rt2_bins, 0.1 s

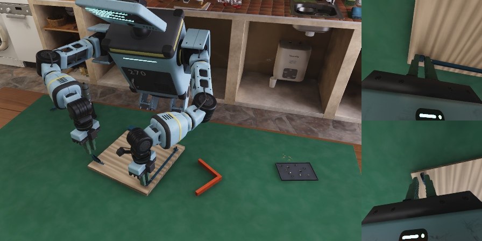R 576 -78 78, 1 0 -100, -97 22 -1, 17. L 640 189 38, -1 -1 -100, -97 23 1, 15. Base. Camera 1306 541 889, -76 -23 -60, -28 96 -1

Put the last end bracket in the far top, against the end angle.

0 128 128 128 128 128 128 215 128 128 128 128 128 128 228 128 128 128
